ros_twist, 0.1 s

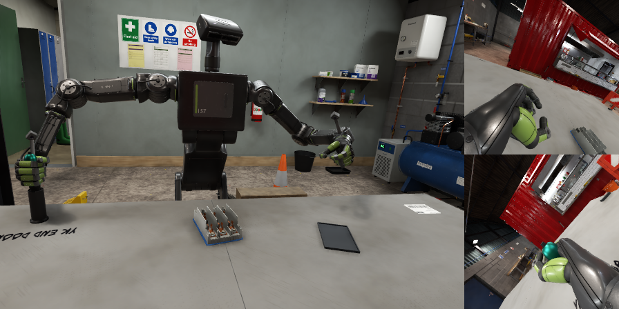R 395 -506 178, 46 88 11, 87 -48 13, 0, tips 35 64 103, 20 38 67, 6 37 67, -9 33 63, -22 31 60. L 433 338 211, 25 -88 -41, -97 -19 -18, 9, tips 18 -30 106, 18 -64 108, 6 -44 74, -10 -40 66, -21 -39 60. Base. Camera 1237 -176 441, -94 22 -25, 21 98 6

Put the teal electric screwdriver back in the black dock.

right_twist: {linear: {x: 0.000, y: 0.000, z: 0.000}, angular: {x: 0.00, y: 0.00, z: 0.00}}
right_gripper: {position: 0.000}
right_thumb: {thumb_x: 0.000, thumb_y: 0.000, thumb_z: 0.000}
right_index: {index_x: 0.000, index_y: 0.000, index_z: 0.000}
right_middle: {middle_x: 0.000, middle_y: 0.000, middle_z: 0.000}
right_ring: {ring_x: 0.000, ring_y: 0.000, ring_z: 0.000}
right_little: {little_x: 0.000, little_y: 0.000, little_z: 0.000}
left_twist: {linear: {x: 0.000, y: 0.000, z: 0.000}, angular: {x: 0.00, y: 0.00, z: 0.00}}
left_gripper: {position: 0.010}
left_thumb: {thumb_x: 0.000, thumb_y: 0.000, thumb_z: 0.000}
left_index: {index_x: 0.000, index_y: 0.000, index_z: 0.000}
left_middle: {middle_x: 0.000, middle_y: 0.000, middle_z: 0.000}
left_ring: {ring_x: 0.000, ring_y: 0.000, ring_z: 0.000}
left_little: {little_x: 0.000, little_y: 0.000, little_z: 0.000}
cmd_vel: {linear: {x: 0.000, y: 0.000}, angular: {z: 0.00}}
